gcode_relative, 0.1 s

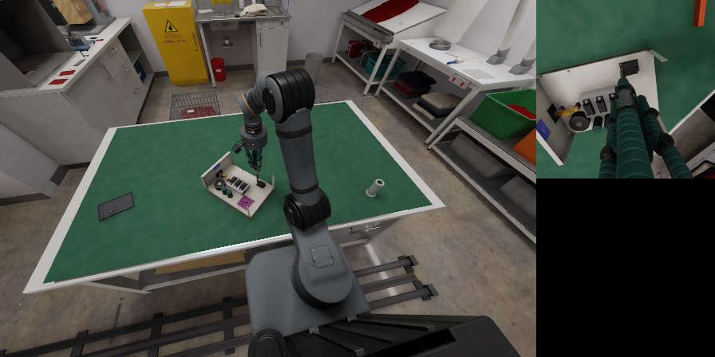R 544 86 158, -1 0 -100, -27 -96 0, 30. Base. Camera 12 153 772, 58 -13 -80, -22 -98 0

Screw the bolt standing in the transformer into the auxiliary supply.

G91 G1 X-0.9 Y-0.7 Z-0.6 A0.0 B0.0 C0.0 S0.3
